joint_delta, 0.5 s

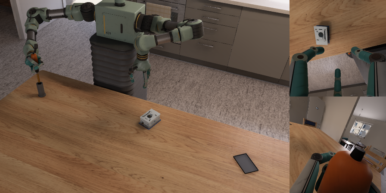R joints 67 75 -95 105 42 34 113, 548 -280 245, 70 71 3, 71 -69 -15, 1, tips 0 0 136, -16 -17 78, 1 -1 85. L joints 127 61 -126 127 -106 93 -45, 380 304 229, 0 0 -100, 24 -97 0, 80, tips 0 48 147, 41 -24 146, -41 -24 146. Torso joints 350. Base. Camera 1621 788 1158, -74 -27 -61, -38 93 4

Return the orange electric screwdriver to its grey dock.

R485490498485497510490502t500500500i536519443m485515434 L500500500501500500500501t500500500i500500500m500500500 B500500500
